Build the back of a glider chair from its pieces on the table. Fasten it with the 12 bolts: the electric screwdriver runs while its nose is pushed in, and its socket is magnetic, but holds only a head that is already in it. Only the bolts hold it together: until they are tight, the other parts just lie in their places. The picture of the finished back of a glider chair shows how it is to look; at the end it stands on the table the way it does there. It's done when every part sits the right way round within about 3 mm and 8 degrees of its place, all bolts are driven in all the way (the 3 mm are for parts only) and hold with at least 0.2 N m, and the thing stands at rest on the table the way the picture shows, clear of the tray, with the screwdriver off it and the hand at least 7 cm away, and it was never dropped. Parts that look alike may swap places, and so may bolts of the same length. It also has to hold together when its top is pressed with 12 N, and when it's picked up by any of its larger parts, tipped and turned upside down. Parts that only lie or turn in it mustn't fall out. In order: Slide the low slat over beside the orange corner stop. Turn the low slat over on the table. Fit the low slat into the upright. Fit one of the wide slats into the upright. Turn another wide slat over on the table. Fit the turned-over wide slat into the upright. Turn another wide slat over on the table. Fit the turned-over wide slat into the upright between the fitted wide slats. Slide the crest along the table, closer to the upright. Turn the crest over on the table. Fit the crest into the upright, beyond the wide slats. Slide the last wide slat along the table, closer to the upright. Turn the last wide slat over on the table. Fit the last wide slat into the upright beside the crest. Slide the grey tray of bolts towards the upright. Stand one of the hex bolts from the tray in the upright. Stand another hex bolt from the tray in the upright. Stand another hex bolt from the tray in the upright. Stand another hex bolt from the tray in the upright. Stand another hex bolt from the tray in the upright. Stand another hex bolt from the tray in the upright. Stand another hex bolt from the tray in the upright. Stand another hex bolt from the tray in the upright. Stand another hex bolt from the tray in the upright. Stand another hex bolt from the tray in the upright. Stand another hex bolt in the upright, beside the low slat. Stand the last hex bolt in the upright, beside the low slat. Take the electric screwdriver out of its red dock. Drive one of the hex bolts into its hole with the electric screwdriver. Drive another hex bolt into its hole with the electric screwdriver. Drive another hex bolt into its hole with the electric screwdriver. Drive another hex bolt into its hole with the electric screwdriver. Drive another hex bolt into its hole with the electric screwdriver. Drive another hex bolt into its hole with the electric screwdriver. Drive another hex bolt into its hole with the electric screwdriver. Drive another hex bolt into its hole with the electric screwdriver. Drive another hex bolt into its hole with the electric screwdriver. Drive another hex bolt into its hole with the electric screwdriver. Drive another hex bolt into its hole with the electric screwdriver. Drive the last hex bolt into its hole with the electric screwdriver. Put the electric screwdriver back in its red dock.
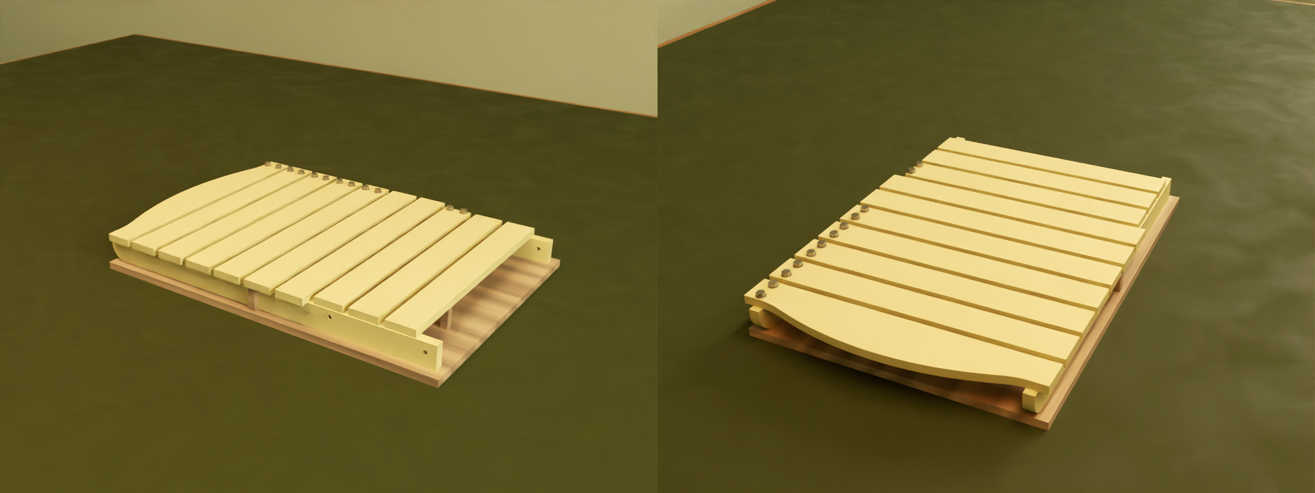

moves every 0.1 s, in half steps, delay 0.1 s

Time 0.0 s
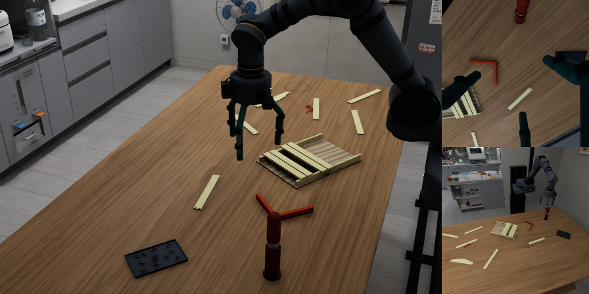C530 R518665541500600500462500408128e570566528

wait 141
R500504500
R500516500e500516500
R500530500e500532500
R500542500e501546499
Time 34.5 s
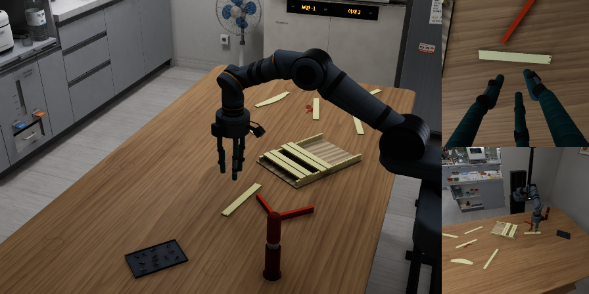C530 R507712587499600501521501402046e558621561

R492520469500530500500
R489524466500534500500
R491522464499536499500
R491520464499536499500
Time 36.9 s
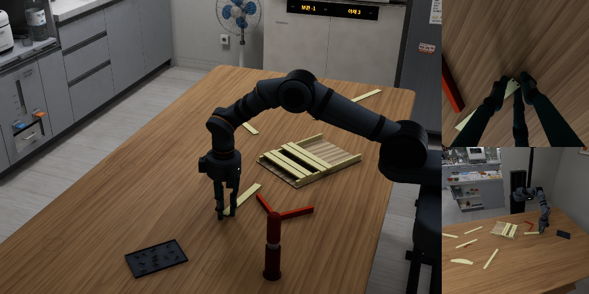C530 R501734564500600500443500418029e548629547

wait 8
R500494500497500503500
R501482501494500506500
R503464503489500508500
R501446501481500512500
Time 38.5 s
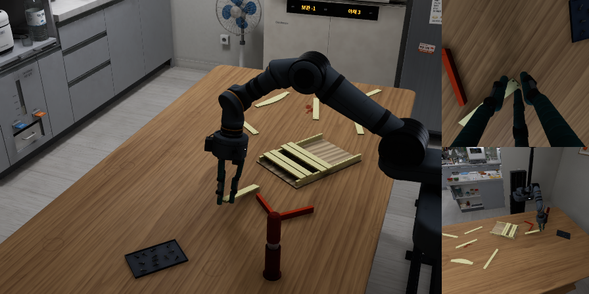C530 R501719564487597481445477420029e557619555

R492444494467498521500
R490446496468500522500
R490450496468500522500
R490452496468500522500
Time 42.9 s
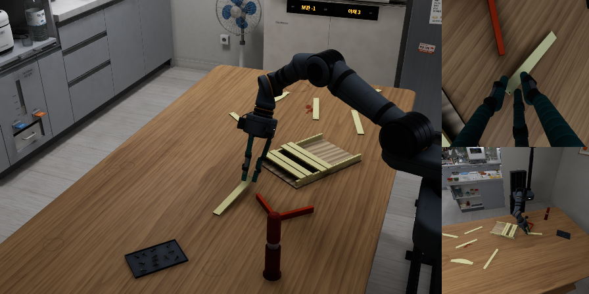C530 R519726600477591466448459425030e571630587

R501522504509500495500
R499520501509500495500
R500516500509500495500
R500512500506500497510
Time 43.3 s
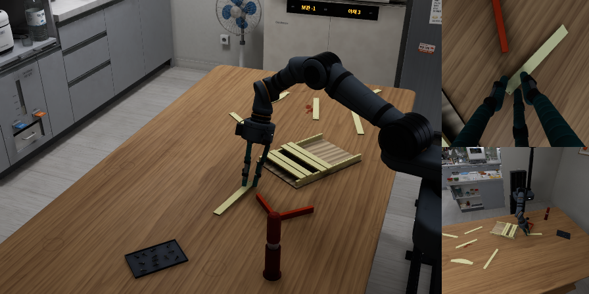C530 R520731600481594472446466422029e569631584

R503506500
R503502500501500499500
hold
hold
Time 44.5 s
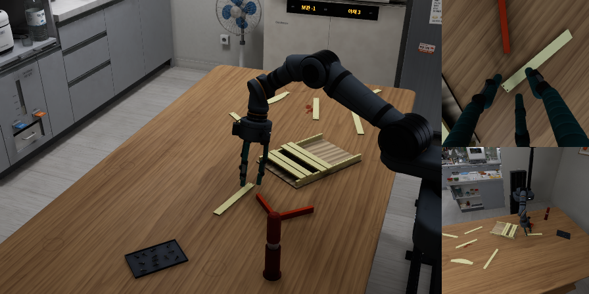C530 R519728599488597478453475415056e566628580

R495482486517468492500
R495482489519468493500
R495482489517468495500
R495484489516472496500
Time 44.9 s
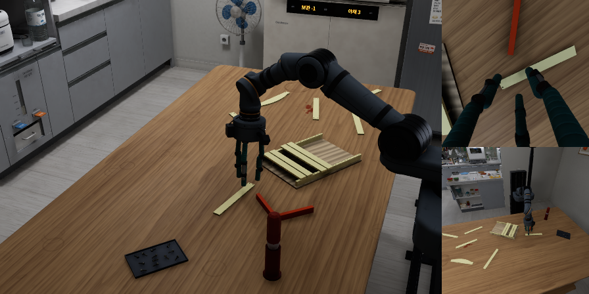C530 R518724596497599489474489404056e563624572

R496488490514478497500
R497494491510484499500
R499496496504490499500
R499498499501496499500
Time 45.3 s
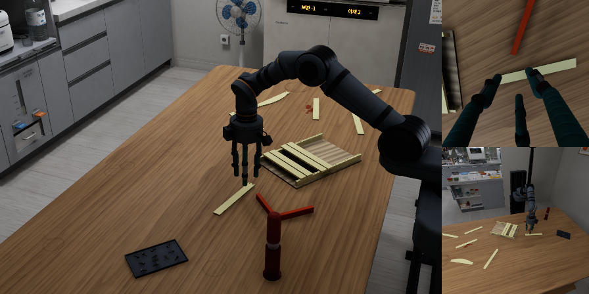C530 R517721594499600499491499400055e562620566

hold
hold
hold
hold
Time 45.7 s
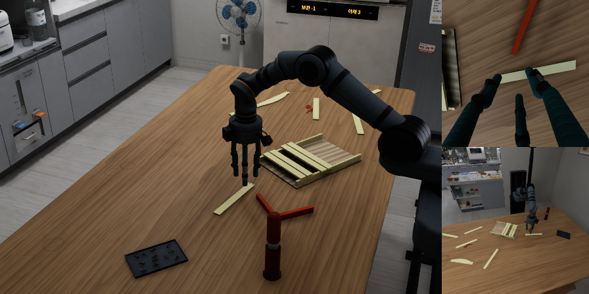C530 R517721594500600500492500400056e561620565

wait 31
R497506497
R495516491500502500500
R492528489
R490538487
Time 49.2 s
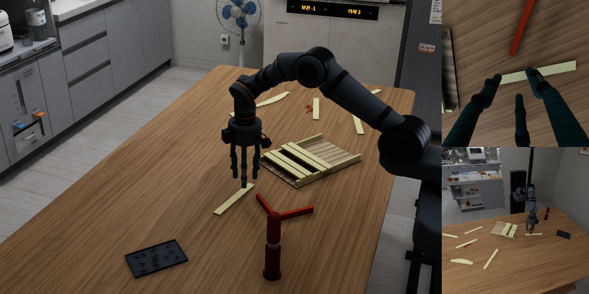C530 R516723592500600500492500400056e561621565

R492540491
R495536491500502500500
R496526496
R497518497500500500500
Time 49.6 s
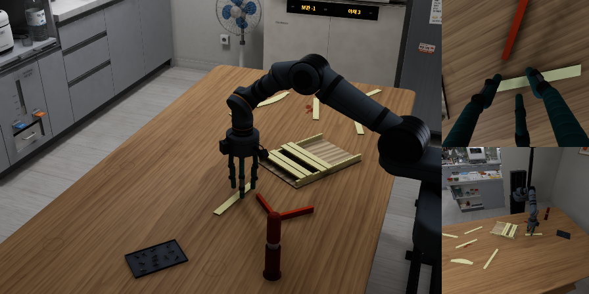C530 R515731590501600500491500400056e558625565

R499510499
hold
hold
R500500500
R500500500500500500475
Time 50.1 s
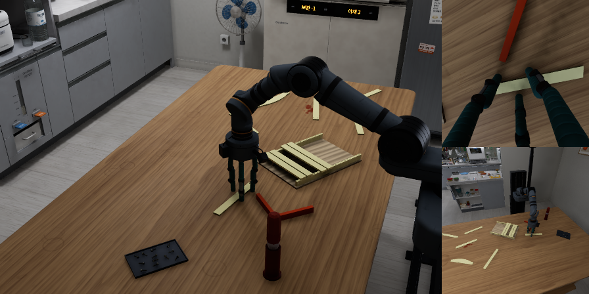C530 R515733590501600500491500400056e557627565

hold
R500500500
hold
hold
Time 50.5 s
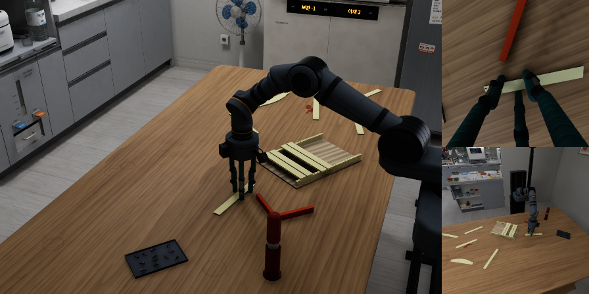C530 R515733590501600500491500400037e557627565

hold
hold
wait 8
R500498500
R500496500
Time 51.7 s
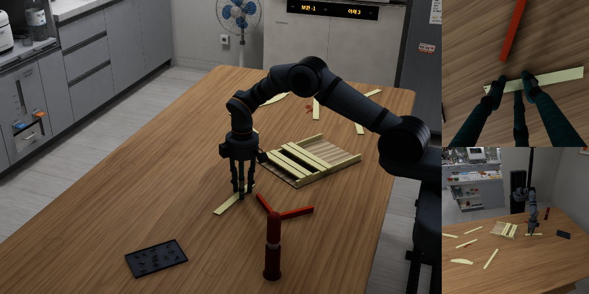C530 R515733590501600500491500400035e557627565

R500490500
R500482500
R500476500
R499474499
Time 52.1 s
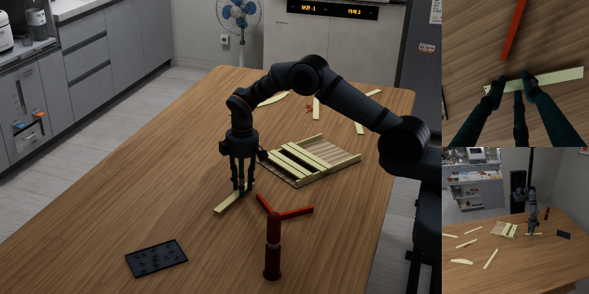C530 R515730590501600500491500400035e557626565

R499476499
R500482500
R500490500
R500496500
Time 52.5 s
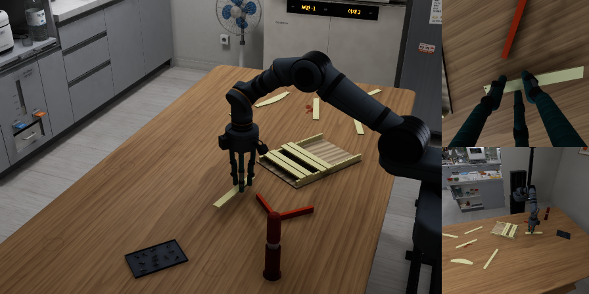C530 R515726590501600500491500400035e558623564

hold
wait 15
R501498501
R506492503500506500500
R513482507500514500500
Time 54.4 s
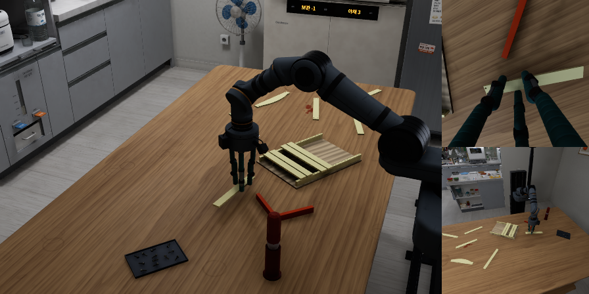C530 R515725590501600500491500400035e558623564

R521470513500522500500
R529464519500530500500
R535470522501534499500
R538478525500538497500
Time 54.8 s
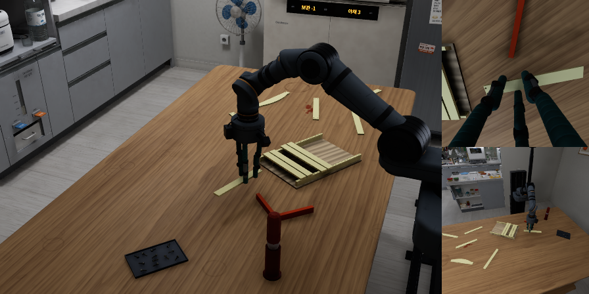C530 R520719593500600500472500404035e562618564

R538488525500538497500
R536496526499538499500
R536500523500538500500
R536500523501538499500
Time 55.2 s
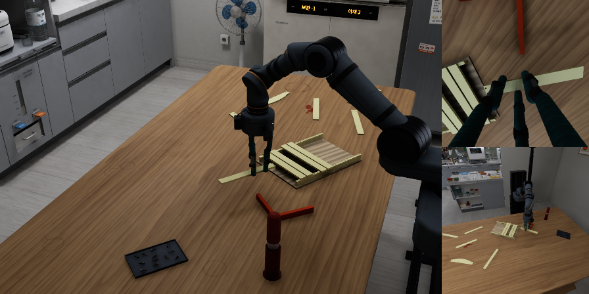C530 R528717599501600500446500416035e567614567

R538498525501538499500
R538498525500538497500
R538498525500536497500
R539498523501536499500
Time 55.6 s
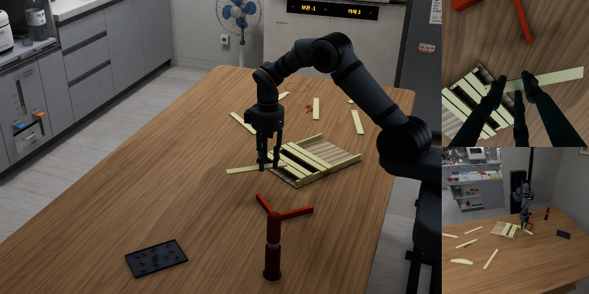C530 R536716604502600500424501435035e571612570

R539498523501538499500
R539498523500538500500
R539500523499538499500
R539498523500538497500
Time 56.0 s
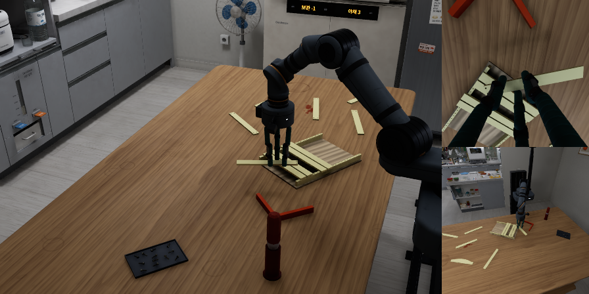C530 R544716609502600499409502459035e575611572

R536498523500538497500
R538498522501538499500
R539498523500538500500
R539498523500538500500
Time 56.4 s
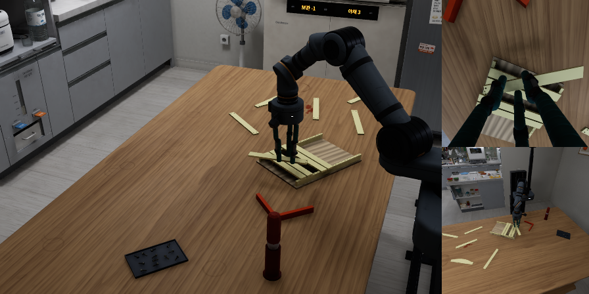C530 R553716614503600499401503487035e580610575

R538496525499538499500
R536496523499538499500
R536494526500538497500
R536492526501536499500
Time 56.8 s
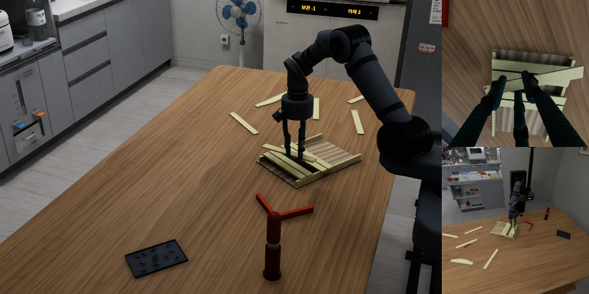C530 R561715620503600497401503516035e584610579

R535492525500534500500
R532492522500532500500
R524496516500524500500
R514498509500514500500
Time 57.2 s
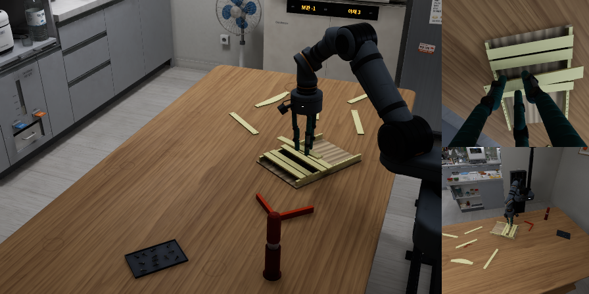C530 R568713625502600496408504540035e589610582

hold
hold
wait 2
R500500500500502500500
hold
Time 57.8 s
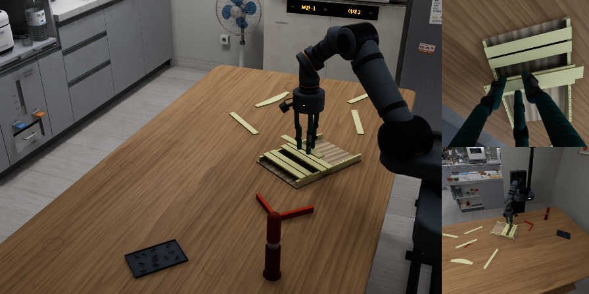C530 R569713625502600496410504543035e590609583

hold
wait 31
R497504500
R496512499500498500500
R492520497
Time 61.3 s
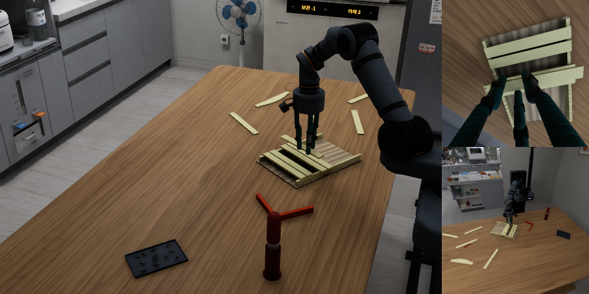C530 R569714625502600496410504544035e590610583

R490526498500498500500
R489528500
R489530500500498500500
R490526498
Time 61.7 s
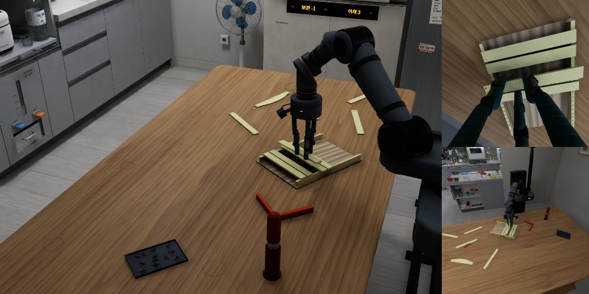C530 R567719625503600496410504543035e588613584

R493522496
R497516497
R499512499
R499508501
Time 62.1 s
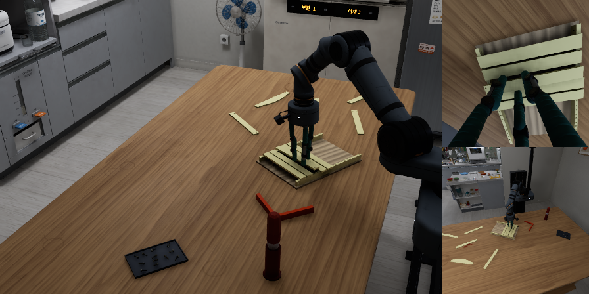C530 R566724624503600496409504542035e586616585

hold
R500502500
hold
hold
R500500500500500500515
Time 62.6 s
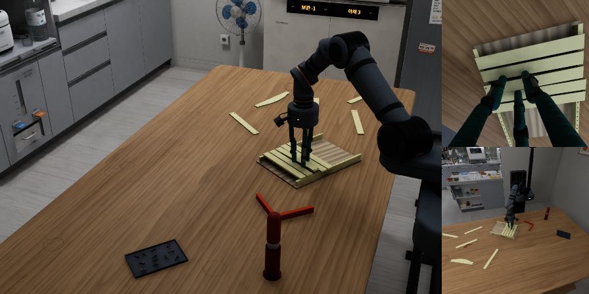C530 R565725625502600496409504542035e586616586

R500500500500500500507
hold
hold
hold
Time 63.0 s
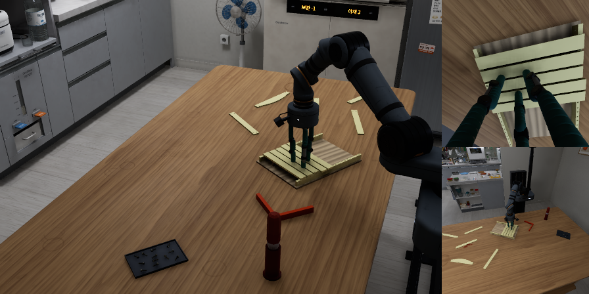C530 R565725625502600496409504542043e586616586

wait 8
R500496500
R501490501
R501482501
R503474506501500501500
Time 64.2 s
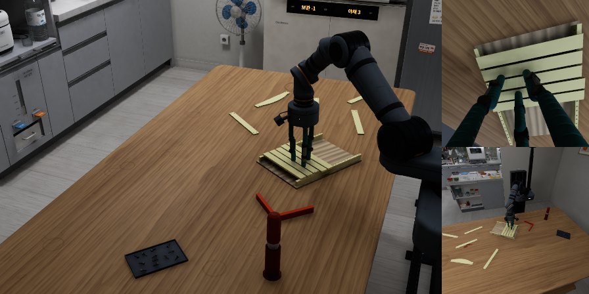C530 R566724625503600496409504542043e586616585

R505466511
R510462519503500503507
R508460523506500503500
R508466523
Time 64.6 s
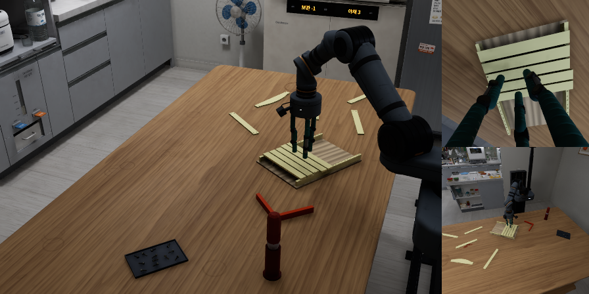C530 R567716628501600498409501542048e589612584

R507476519501500501500
R505488511501500501500
hold
hold
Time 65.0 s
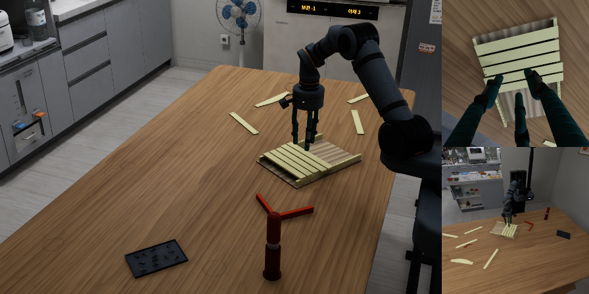C530 R568712631500600500409500542050e591610584

R500500500
hold
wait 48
B500499500
B500493500
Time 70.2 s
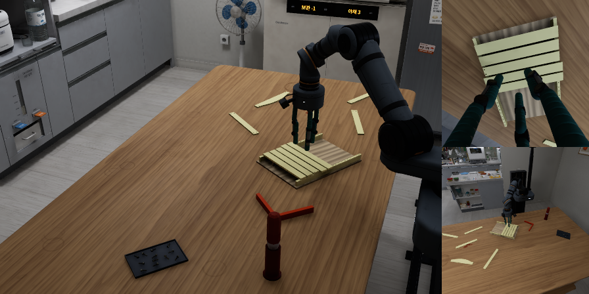C530 R568712631500600500409500542050e591610584

B500482500
B500469500
B500457500
B500448500
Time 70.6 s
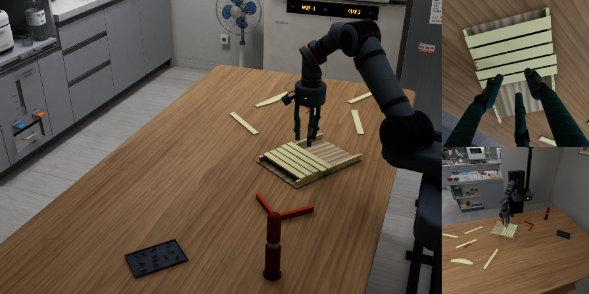C530 R572712639500600500409500542050e594610590

B499441500
B499437500
B500435500
B500436500
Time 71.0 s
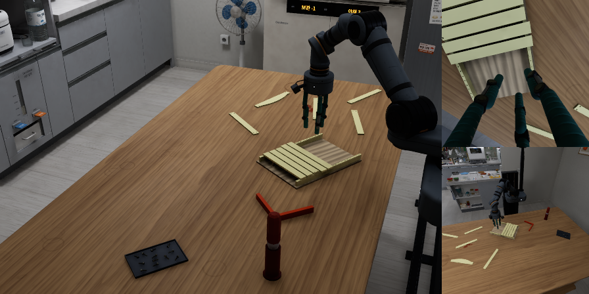C530 R582712663500600500409500542050e603610613

B500440500
B500446500
B499454499
B500463499
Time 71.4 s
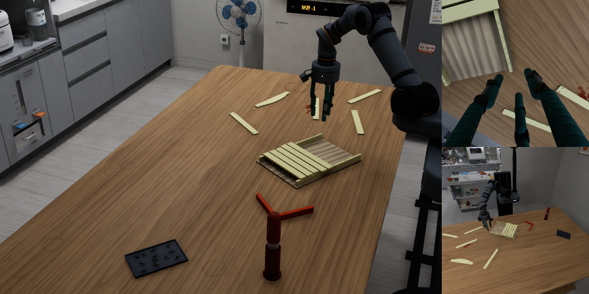C530 R592712687500600500409500542050e613610638

B500475500
B500487501
hold
hold
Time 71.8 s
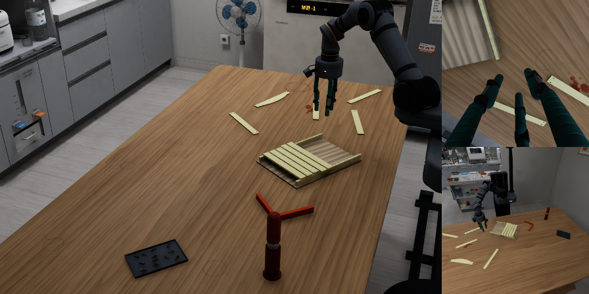C530 R595712696500600500409500542050e618610649

hold
hold
hold
hold
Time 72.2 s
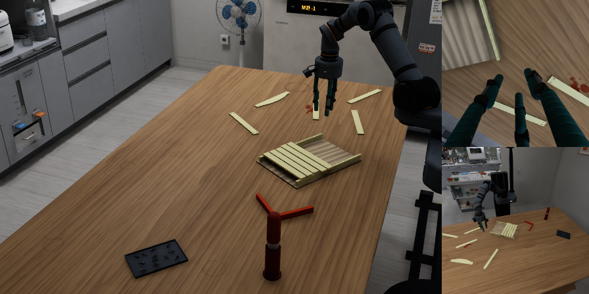C530 R595712695500600500409500542050e618610648

hold
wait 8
R506500503500502500506
R515500507500506500500
R534500515500514500500
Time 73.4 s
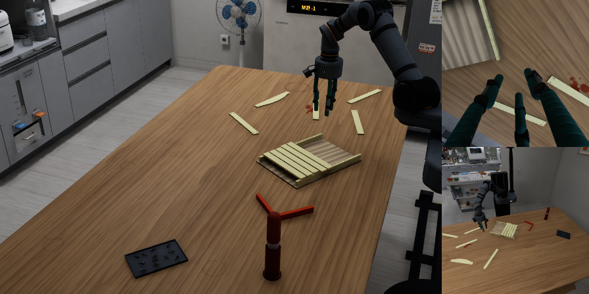C530 R595712696500600500410500543050e618610649

R553500524500522500500
R569500531500530500500
R576498535500534500500
R580498537500536500500
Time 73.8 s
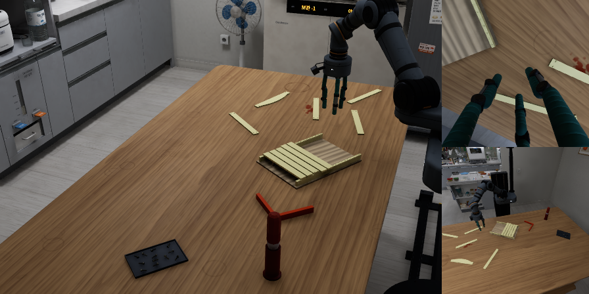C530 R606712700500600500417500556056e624609652

R583500537500536500500
R584500536500536500500
R583500537500536500500
R580500537499534499500
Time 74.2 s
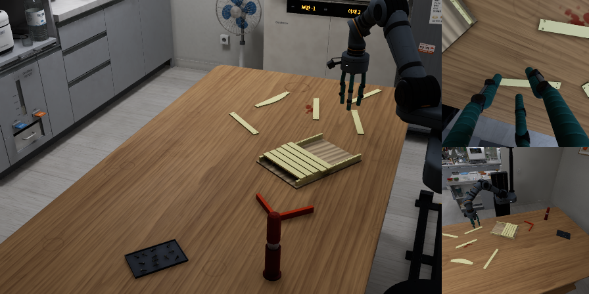C530 R624711708499600500436500577056e634610657

R577500537499532499500
R563500531501526499500
R542500521501518499500
R522500512501510499500
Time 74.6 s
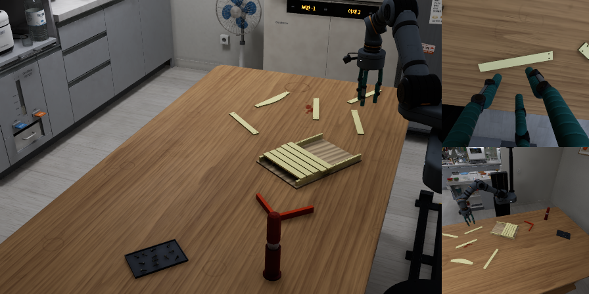C530 R640711716500600499455500589056e643612663

hold
R501500501500502500500
hold
R500500500
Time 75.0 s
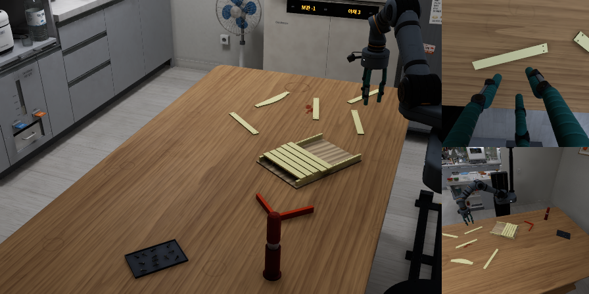C530 R643711717500600500460500592056e645613664

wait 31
R500502500
R494510506
R487518512500498500500
R475532526
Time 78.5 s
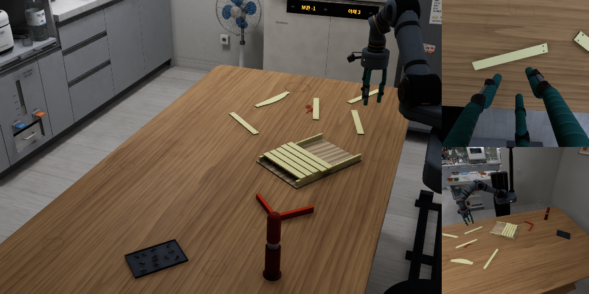C530 R642712718500600500460500592056e645613665

R467546538
R464556540500498500500
R467560538
R477556528
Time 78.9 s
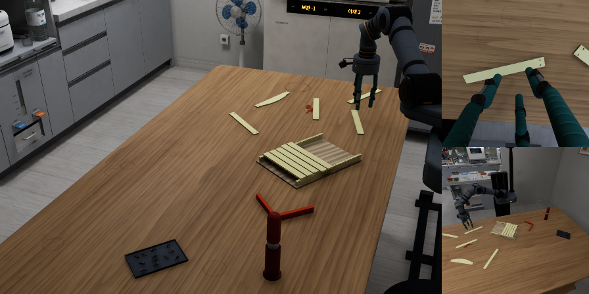C530 R636721724500600499459501591056e642623672

R486546517504498501500
R494532508
R497520503
R500510500
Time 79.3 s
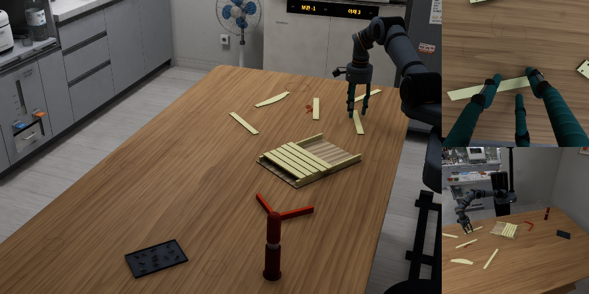C530 R632731728500600499458501591056e640632676

R501504499
hold
hold
R500502500
